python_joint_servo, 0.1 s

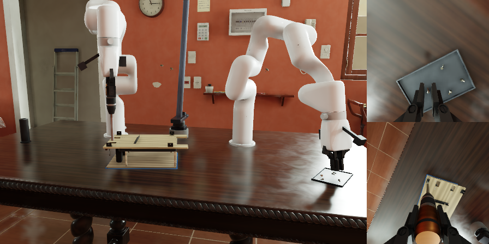R joints 29 4 -5 102 0 73 83, 515 -124 290, 1 -1 -100, -86 -52 0, 34. L joints -64 17 20 135 -11 19 -1, 418 663 49, 16 11 -98, 57 -82 0, 13. Camera 1505 368 386, -96 -22 -19, -22 97 1
right.servo_j([0.512, 0.066, -0.085, 1.788, -0.007, 1.283, 1.456])
right.gripper.move(0.034)
left.servo_j([-1.125, 0.293, 0.348, 2.350, -0.187, 0.325, -0.021])
left.gripper.move(0.013)

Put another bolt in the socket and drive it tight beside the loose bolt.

right.servo_j([0.512, 0.067, -0.085, 1.783, -0.007, 1.288, 1.456])
right.gripper.move(0.024)
left.servo_j([-1.129, 0.297, 0.340, 2.387, -0.196, 0.237, -0.023])
left.gripper.move(0.009)
